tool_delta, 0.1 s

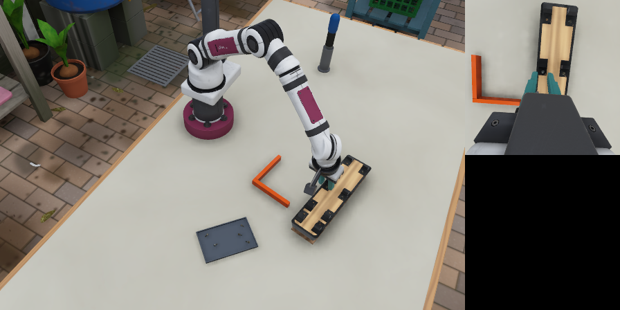R 269 928 652, 21 94 25, 76 0 -65, 20. Camera 1764, 0 78 63, 100 -1 0

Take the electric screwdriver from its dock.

hold
